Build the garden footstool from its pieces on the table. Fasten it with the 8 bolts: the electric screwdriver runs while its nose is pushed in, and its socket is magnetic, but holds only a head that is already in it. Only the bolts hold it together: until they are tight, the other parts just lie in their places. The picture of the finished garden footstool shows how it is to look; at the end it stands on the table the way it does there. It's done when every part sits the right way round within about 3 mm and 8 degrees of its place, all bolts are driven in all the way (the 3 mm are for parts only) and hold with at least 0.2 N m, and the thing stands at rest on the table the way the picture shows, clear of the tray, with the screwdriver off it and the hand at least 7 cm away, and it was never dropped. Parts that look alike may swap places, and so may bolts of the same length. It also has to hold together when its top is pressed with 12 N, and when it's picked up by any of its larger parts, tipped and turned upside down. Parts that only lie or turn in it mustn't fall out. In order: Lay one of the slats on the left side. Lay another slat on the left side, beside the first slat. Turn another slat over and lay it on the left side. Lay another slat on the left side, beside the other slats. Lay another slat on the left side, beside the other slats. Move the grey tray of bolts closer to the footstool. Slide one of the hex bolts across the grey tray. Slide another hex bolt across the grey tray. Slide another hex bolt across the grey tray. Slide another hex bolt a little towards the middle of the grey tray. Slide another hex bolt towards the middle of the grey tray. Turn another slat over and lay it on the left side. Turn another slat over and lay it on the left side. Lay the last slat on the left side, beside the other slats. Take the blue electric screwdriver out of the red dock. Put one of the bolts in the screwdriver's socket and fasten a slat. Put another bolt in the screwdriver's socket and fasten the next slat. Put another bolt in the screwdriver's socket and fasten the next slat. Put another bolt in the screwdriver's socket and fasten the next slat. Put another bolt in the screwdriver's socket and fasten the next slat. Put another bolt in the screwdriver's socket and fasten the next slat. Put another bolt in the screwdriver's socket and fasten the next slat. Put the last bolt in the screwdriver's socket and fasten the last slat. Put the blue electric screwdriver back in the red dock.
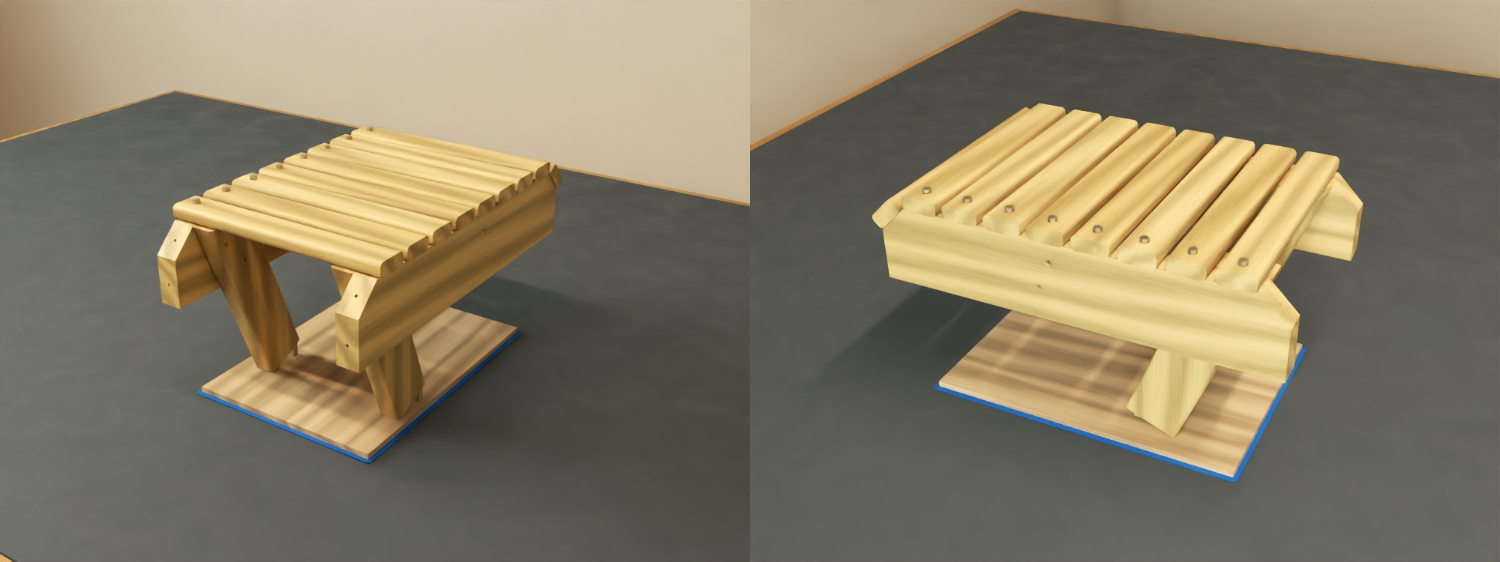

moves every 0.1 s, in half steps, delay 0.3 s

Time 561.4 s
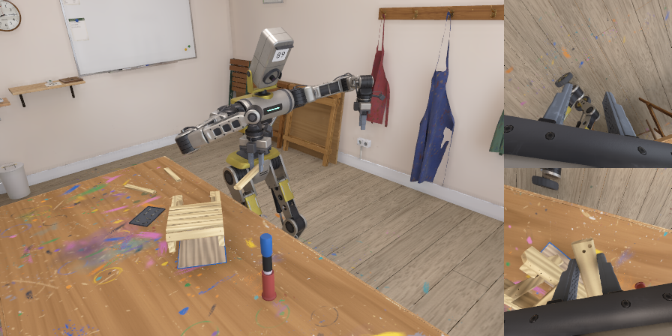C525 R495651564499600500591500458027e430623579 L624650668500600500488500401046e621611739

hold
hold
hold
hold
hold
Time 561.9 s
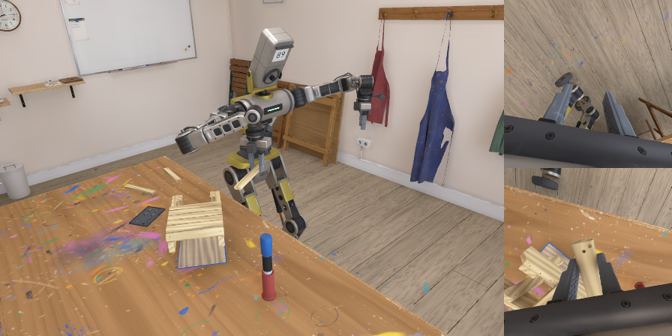C525 R495650564500600500591500458027e431623579 L624650668500600500487500401046e621611738

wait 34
B500500498
R494500500500502500500 L500500494500502500500 B502500493
R486500501 L497500486 B503500485
R478500500500504500500 L494500478500504500500 B505500478
R474500502500506500500 L494500474500506500500 B506500472
R472500502500508500500 L494500472500508500500 B508500465
R474500504500506500500 L492500474500506500500 B509500458
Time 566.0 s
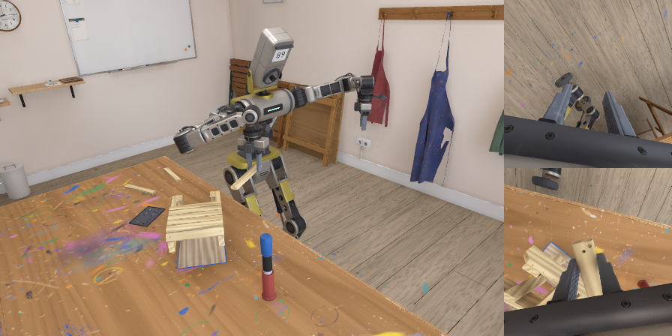C525 R492650564500600500589500455027e427623580 L624650664500600500484500401046e623611734

R474500504500506500500 L490500475500506500500 B511499452
R474500506500506500500 L490500477500506500500 B512499447
R476500506500506500500 L490500477500506500500 B513499442
R480500507500504500500 L491500481500504500500 B514499437
R481500509500504500500 L491500483500504500500 B515499432
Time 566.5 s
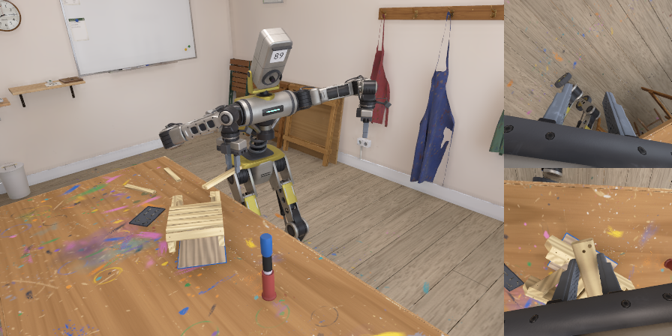C525 R470650564500600499579500438027e410622593 L619650637500600500466500406046e631610706

R483500509500504500500 L489500483500506500500 B516499428
R485500509500504500500 L489500485 B517499424
R487500509502504502500 L491500487498504500500 B518499421
R489500509502504500500 L491500489 B518499418
R490500507500504500500 L491500493500502500500 B518499417
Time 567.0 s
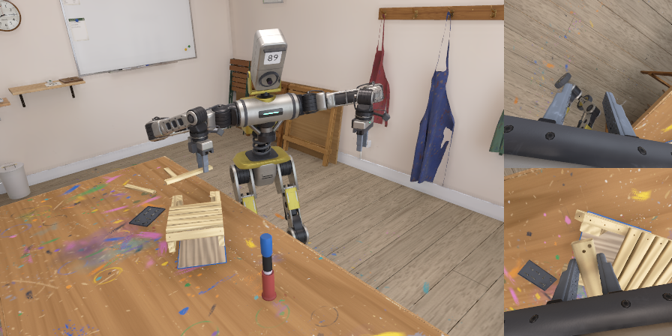C525 R440650571500600500558500419027e390621616 L603650598499600500440500420046e634609662

R492500507 L492500495500502500500 B519498415
R494500506 L494500496 B519498414
R496500504 L494500496500502500500 B519498414
B519499415
L502498500 B519499415
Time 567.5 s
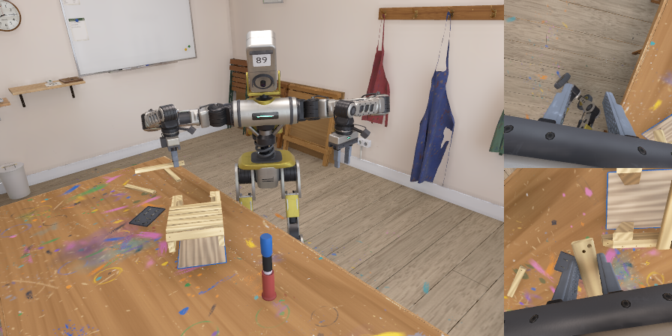C525 R410650589499600500528500404027e377620648 L573650561499600500417500444046e622608612

R500500498 L504500500 B518499417
R500500496 L504500502 B518498419
R502500496 L504500504498498500500 B517498421
R503500492500498500500 L508500501 B517499424
R503498490 L512498501500498500500 B516499428
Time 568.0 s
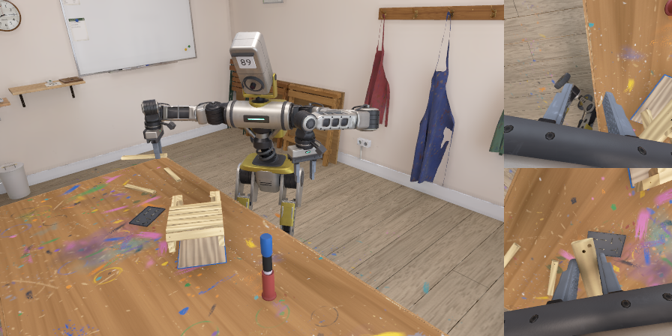C525 R388650614500600500496500400027e376620681 L534650536499600501404500473046e596608569

R503498486500496500500 L514500501500496500500 B515499432
R501500484 L514500501500496500500 B514499437
R501500484500496500500 L516500501500496500500 B513500442
R503500482500496500500 L520500499500496500500 B512500447
R503500480500496502500 L522500498500496500500 B510500453
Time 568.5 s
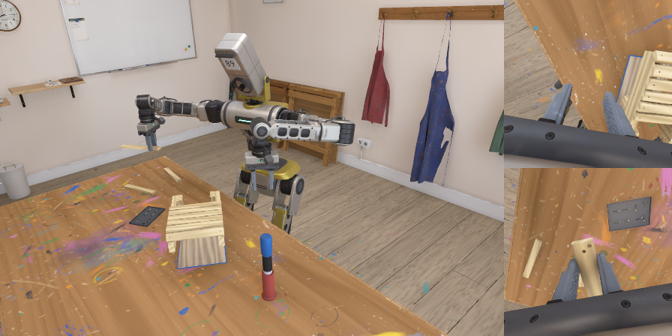C525 R376650638500600500471500404027e381621705 L497650525500600501400500499046e566609540

R498500478500494502500 L522498498500494500500 B509499459
R498498478500494500500 L524500498500494500500 B508499465
R498500476500494500500 L524500496500494500500 B506500472
R500500474500494500500 L526500494500494500500 B505500479
R500498472500494500500 L530500494500494500500 B503500486
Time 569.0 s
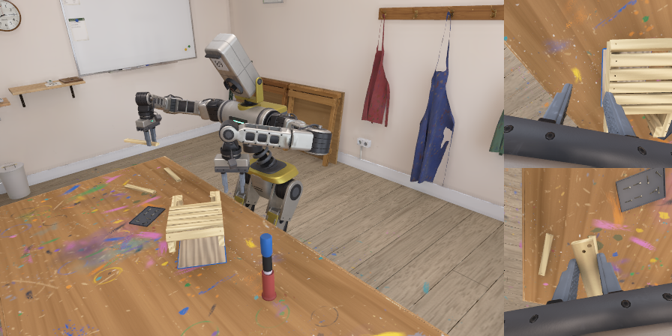C525 R371650652499600500457500410027e386622717 L474650522500600500401500514046e545610526

R498500472500494500500 L528500494500494500500 B502500493
R498500472500494500500 L526500494500494500500
R500500476500494500500 L524500494500494500500
R501500484 L516502497
R500500494 L508500499
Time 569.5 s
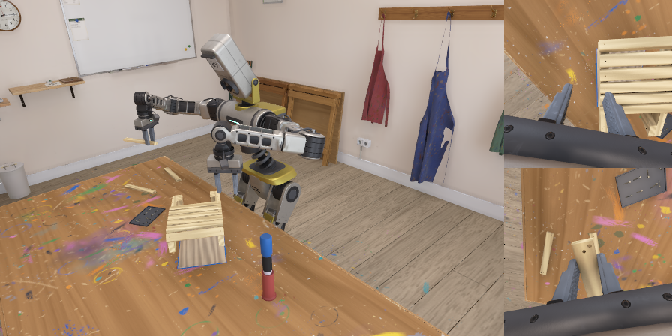C525 R369650653500600500455500410027e386623717 L470650521500600500401500515046e541611523

hold
R500500498
hold
R500500500
hold
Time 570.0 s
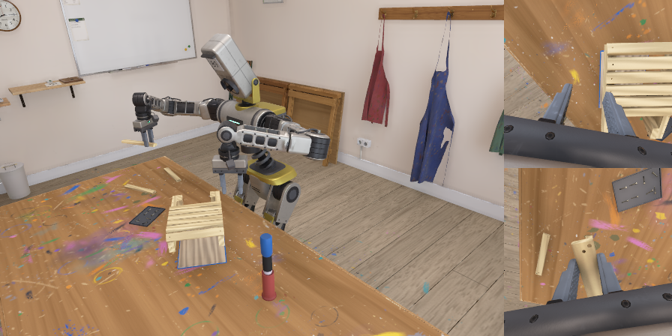C525 R369650649500600500458500409027e384624714 L474650521500600500401500512046e544612524

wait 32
R502490498 L496496504504502504500
R504476498498500498500e498482496 L491490513511502507500
R517458483491496493500e498470496 L482482525519504517500
R532444466481492485500 L470474536528508526500e510506503
R550446446470490478500e495484490 L465466545536510534500
